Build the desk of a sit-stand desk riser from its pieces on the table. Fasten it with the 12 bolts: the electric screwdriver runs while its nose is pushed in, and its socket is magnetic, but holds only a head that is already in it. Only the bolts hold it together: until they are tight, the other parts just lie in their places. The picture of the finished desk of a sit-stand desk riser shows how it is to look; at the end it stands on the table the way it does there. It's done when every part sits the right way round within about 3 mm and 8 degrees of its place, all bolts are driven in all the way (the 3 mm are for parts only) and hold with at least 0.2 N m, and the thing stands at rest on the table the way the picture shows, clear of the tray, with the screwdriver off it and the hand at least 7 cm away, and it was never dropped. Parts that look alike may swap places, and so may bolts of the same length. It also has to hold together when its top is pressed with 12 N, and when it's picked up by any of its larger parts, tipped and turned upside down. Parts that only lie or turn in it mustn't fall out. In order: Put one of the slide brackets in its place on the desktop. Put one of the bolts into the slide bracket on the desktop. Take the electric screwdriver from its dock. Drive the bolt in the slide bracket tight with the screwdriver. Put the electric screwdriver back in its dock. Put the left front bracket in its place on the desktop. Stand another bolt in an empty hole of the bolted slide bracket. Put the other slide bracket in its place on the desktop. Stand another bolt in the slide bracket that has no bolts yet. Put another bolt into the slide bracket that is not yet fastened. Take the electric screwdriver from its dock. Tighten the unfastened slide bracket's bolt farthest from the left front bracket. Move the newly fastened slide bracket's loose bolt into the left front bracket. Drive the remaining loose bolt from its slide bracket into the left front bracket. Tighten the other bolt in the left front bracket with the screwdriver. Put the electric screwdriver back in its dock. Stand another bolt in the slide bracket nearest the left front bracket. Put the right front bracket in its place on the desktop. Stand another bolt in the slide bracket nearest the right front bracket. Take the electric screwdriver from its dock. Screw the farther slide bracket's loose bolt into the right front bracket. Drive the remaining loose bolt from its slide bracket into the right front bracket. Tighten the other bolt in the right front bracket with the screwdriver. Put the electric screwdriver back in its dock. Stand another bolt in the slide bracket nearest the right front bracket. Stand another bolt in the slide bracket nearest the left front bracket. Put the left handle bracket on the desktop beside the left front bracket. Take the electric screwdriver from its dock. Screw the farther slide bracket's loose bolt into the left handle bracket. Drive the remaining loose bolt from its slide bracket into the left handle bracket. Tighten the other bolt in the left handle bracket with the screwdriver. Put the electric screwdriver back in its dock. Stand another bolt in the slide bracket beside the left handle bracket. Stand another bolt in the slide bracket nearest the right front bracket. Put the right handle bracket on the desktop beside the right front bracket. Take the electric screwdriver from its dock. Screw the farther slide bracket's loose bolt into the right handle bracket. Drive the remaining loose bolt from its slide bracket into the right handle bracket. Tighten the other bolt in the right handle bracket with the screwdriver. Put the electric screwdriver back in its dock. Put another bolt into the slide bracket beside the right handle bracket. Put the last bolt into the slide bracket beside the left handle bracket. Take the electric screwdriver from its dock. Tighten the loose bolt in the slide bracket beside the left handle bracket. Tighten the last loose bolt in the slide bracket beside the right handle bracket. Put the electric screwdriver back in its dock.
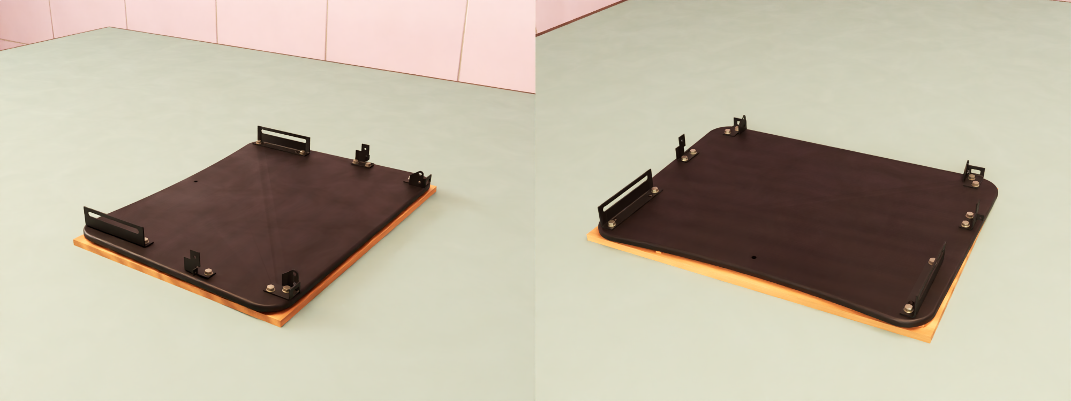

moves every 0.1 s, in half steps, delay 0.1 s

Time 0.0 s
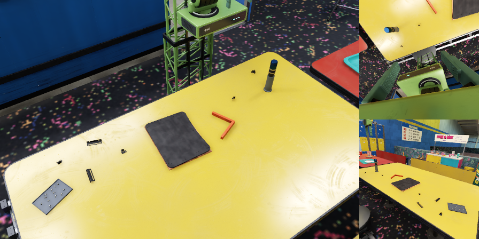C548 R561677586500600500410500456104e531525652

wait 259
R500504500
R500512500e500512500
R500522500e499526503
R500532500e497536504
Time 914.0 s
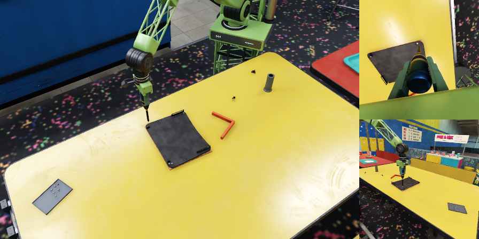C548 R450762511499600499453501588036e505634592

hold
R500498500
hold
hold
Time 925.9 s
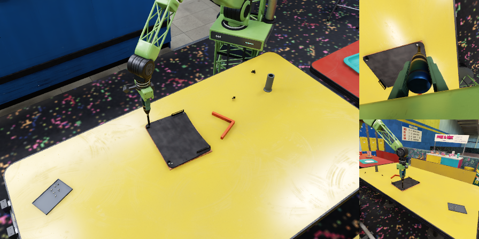C548 R451769511499600499454501589036e504638589

R499500503
hold
R498498501
R497498499
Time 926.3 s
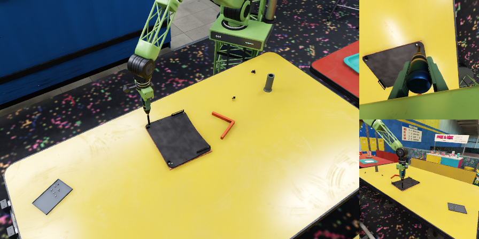C548 R451769512499600499454501589036e504638589

R497498499
R499498498
R501498497
hold
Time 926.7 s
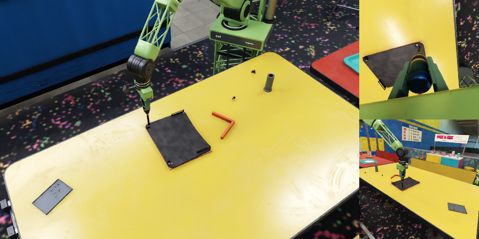C548 R451769512499600499454501589036e503638589

R504498500
hold
R501498502
R499498503
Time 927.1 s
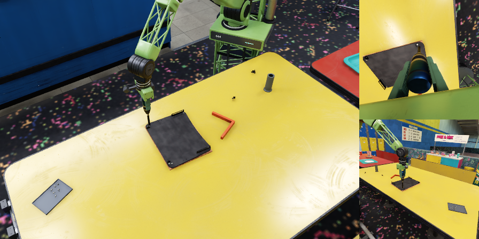C548 R451769511499600499454501589036e504638589

R499498503
R498498501
hold
R497500499
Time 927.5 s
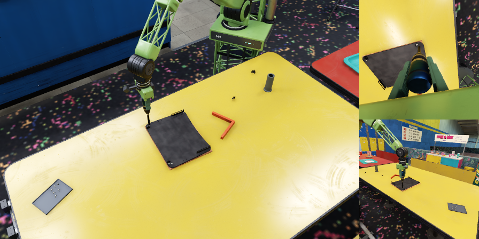C548 R451769512499600499454501589036e504638589

R499500498
R501498497
hold
R502498499
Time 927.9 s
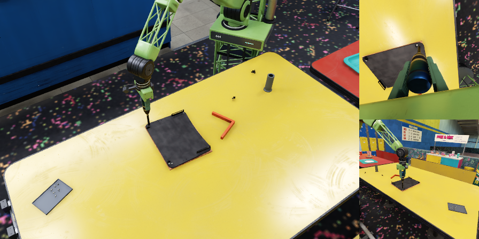C548 R451769512499600499454500589036e503638589

R503500501
hold
R499498503
hold
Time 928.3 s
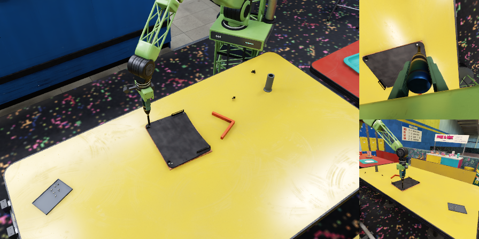C548 R451770512499600499454501589036e504638589

hold
R500498500
hold
hold
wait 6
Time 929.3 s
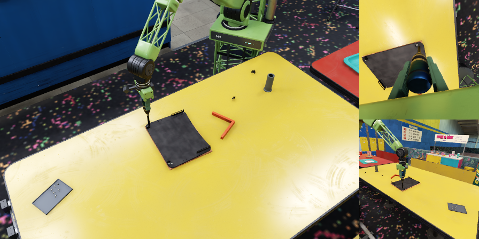C548 R451770512499600499454501589036e504638589

R500500500
R499502498
hold
R502500499
R503500501
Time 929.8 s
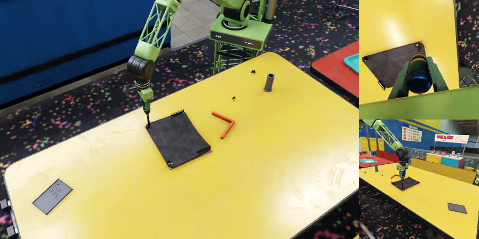C548 R451770512499600499454500589036e503638589

R504500503
hold
R499500503
hold
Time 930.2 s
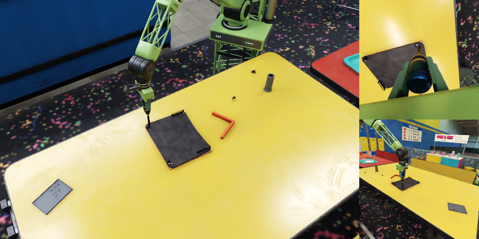C548 R451770512498600498454501589036e504638589

R498500501
R497502499
R499502498
hold
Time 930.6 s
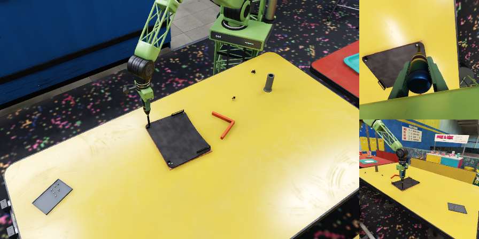C548 R451770512499600499454501589036e503638589

hold
hold
hold
hold
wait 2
